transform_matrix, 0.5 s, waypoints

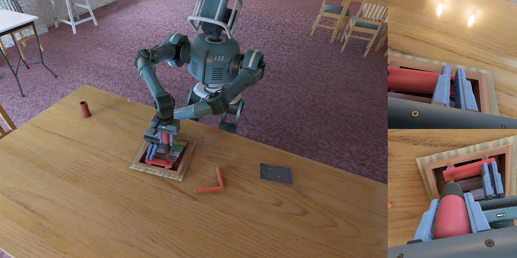R 553 9 944, -2 0 -100, 19 -98 0, 35. L 572 -79 815, 87 12 -47, 14 -99 1, 8. Base. Camera 1203 427 1718, -67 -30 -67, -43 90 3
right matrix: 0.982 0.190 -0.020 0.553 0.190 -0.982 -0.003 0.009 -0.020 -0.001 -1.000 0.944; gripper: 0.035
left matrix: 0.466 0.141 0.874 0.572 0.072 -0.990 0.122 -0.079 0.882 0.006 -0.471 0.815; gripper: 0.008
base: 0.000 0.000 0.000

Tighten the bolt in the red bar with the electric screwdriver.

right matrix: 0.843 0.537 -0.018 0.553 0.537 -0.844 -0.012 0.008 -0.022 0.000 -1.000 0.944; gripper: 0.000
left matrix: 0.476 0.140 0.868 0.572 0.070 -0.990 0.121 -0.078 0.877 0.003 -0.481 0.811; gripper: 0.009
